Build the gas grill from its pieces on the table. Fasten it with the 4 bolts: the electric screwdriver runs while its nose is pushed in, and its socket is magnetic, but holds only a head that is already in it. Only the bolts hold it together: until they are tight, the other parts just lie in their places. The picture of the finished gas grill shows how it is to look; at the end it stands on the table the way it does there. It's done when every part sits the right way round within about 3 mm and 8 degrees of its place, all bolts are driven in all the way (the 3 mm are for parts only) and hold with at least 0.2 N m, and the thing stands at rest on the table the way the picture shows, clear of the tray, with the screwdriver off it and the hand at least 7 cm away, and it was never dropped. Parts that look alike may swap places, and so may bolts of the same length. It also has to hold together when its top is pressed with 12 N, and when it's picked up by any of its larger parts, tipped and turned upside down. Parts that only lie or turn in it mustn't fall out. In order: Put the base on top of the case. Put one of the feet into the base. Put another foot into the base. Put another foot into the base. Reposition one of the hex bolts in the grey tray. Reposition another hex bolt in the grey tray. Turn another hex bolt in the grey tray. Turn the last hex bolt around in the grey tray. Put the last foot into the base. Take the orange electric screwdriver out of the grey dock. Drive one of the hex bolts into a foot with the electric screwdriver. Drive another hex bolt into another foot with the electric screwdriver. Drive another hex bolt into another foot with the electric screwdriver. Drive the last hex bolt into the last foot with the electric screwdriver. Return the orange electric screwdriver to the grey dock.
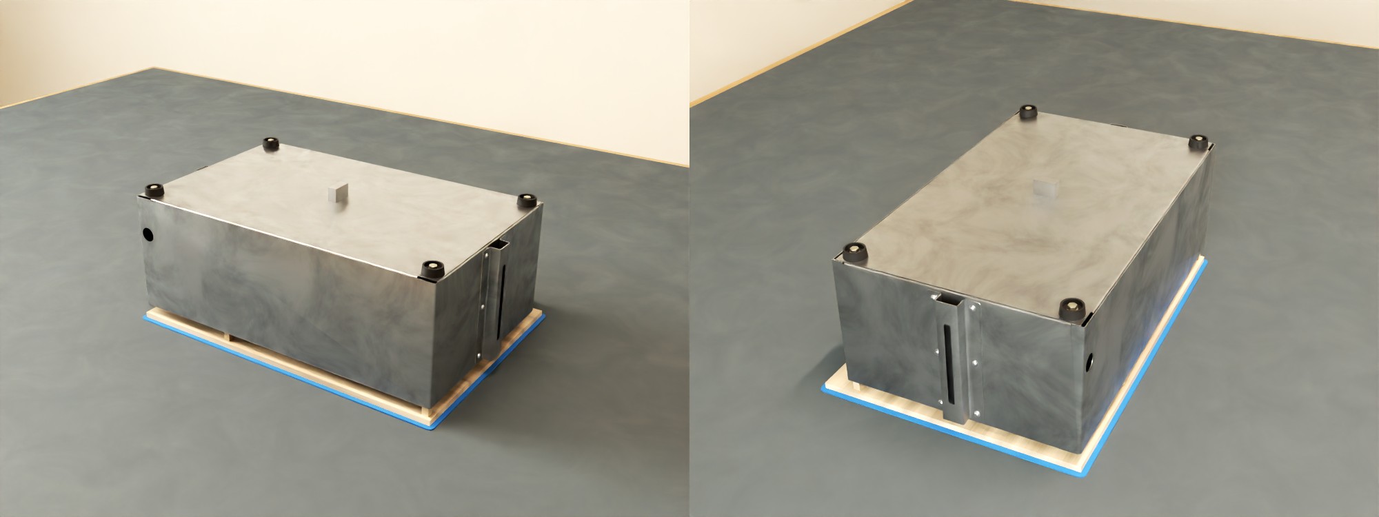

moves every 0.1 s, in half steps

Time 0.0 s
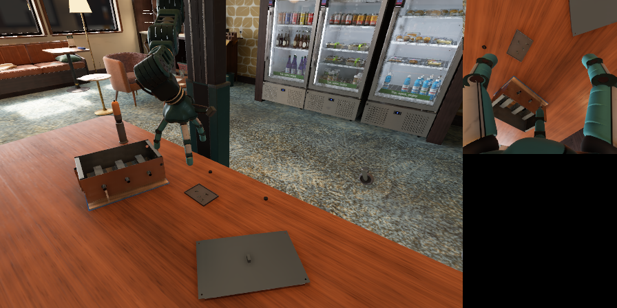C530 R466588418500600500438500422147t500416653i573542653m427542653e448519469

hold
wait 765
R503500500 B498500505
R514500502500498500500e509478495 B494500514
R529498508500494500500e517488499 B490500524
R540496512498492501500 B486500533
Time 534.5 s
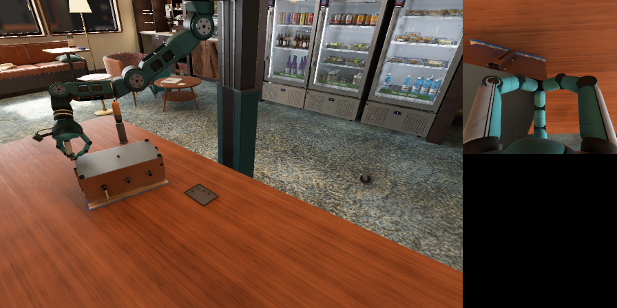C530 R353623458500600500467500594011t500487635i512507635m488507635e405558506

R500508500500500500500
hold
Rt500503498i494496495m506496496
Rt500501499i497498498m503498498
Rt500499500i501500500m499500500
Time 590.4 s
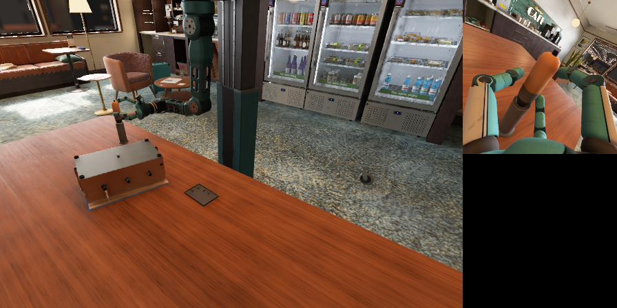C530 R358610552402500480480500598059t500462653i533519652m467519652e464597544

Rt500512500i490494500m510494500
Rt500505498i493496498m507496498
Rt500516493i479488490m521488490
Rt500528486i466480479m534480479
Rt500533484i465480476m537478475
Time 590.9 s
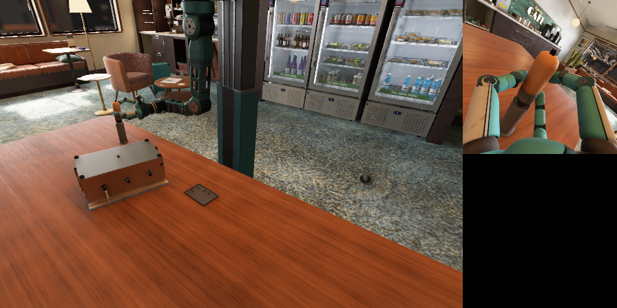C530 R358610552402500480480500598037t500468652i519511649m478513650e464597544

Rt500535482i470483480
Ri472483482m531481479
Rt500535483i474484483m530482480
Rt500534483i475484484m529482481
Rt500534484i476484485m528482482
Rt500533484i477484485m527482482
Rt500533485i478484486m526481483
Rt500532485i478484487m525481484
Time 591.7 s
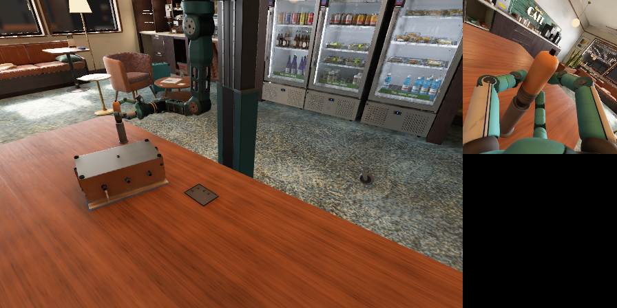C530 R358610552402500480480499598035t500467652i518511649m479512650e464597544

Ri479484487m525481484
Ri480484487m524481484
Rt500531485i480484487m523481484
Rt500531486i481484488m523480485
Ri482484488m522480485
Ri482484488m522480485
Ri482484489m522480485
Ri483484489m521480486
Ri483484489m521480486
Ri484484490m521480486
Ri484484490m520479486
Ri485484490m520479486
Ri485483490m520479486
Rt500530486i485483491m519479487
Ri486483491m519479487
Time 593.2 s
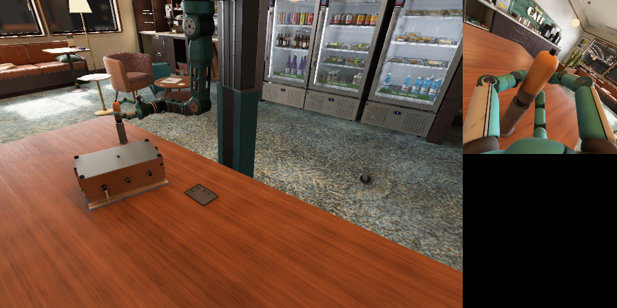C530 R358610552402500480480499598035t500467652i519511649m479512650e464597544

Ri486483491m519479487
Ri486483491m518479487
Ri487483491m518479487
Ri487483491m518478487
Ri488483491m518478487
Ri488483492m517478487
Ri488483492m517478487
Ri489483492m517478488
Ri489483492m517478487
Ri489483492m516478487
Ri490483492m516477487
Rt500531485i490483492m516477487
Ri490483492m516477487
Ri490482492m516477487
Ri490482493m516476488
Ri490482492m516476487
Ri491482493m516476488
Ri491482493m516476488
Ri491482493m516477488
Ri491481493m516477488
Ri492481493m515477488
Ri492481493m515477488
Ri492481493m515477488
Ri492481493m515477488
Ri492481493m515477488
Ri492481493m515477488
Ri492481493m515477488
R500498497i492481493m515477488
R500488497t500531484i492481493m515477488
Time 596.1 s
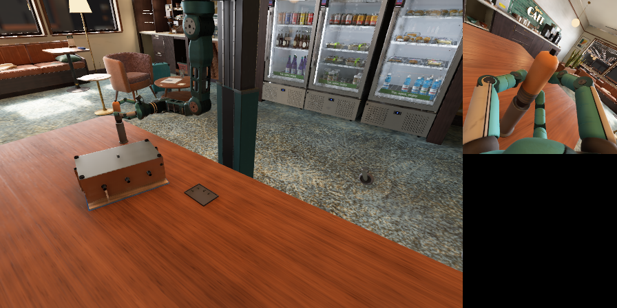C530 R358610552402500480480499598036t500468652i519511650m479512650e464597544

R502474499i492481493m515477488
R500452500i492481493m516477488
R500434500t500532484i491480492m517476487
R500426500498500501500t500534483i490479491m518475486
R501426502t500534482i489479491m518475485
